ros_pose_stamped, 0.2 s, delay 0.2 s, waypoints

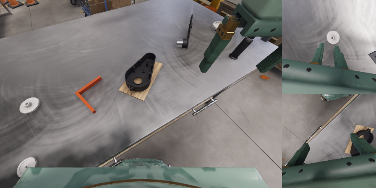R 366 -188 1034, 0 0 -100, 0 100 0, 110. L 355 463 948, 35 -14 -93, -91 20 -37, 26. Base. Head 0 60. Camera 208 0 1194, 50 0 -87, 0 -100 0
right_pose: {position: {x: 0.3665, y: -0.1879, z: 1.0341}, orientation: {x: 0.000, y: -1.000, z: 0.000, w: 0.002}}
right_gripper: {position: 0.1100}
left_pose: {position: {x: 0.3555, y: 0.4631, z: 0.9484}, orientation: {x: -0.612, y: 0.767, z: -0.166, w: 0.094}}
left_gripper: {position: 0.0262}
base: {forward: 0.0000, left: 0.0000, turn_left: 0.000}
head: {pan: 0.000, tilt: 1.046}

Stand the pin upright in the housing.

right_pose: {position: {x: 0.3667, y: -0.1879, z: 1.0337}, orientation: {x: 0.000, y: -1.000, z: 0.000, w: 0.001}}
left_pose: {position: {x: 0.3255, y: 0.5131, z: 0.9284}, orientation: {x: -0.712, y: 0.663, z: -0.214, w: 0.087}}
head: {pan: -0.003, tilt: 1.044}
